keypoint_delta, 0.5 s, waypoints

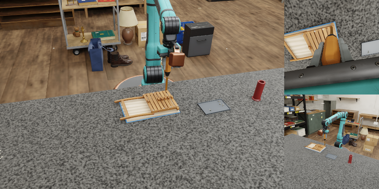R 137 668 1179, 0 100 0, 96 0 28, 31. Base. Camera 855, 0 58 81, 100 0 0

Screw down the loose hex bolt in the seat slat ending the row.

R500502500510501503491501497 B500500500
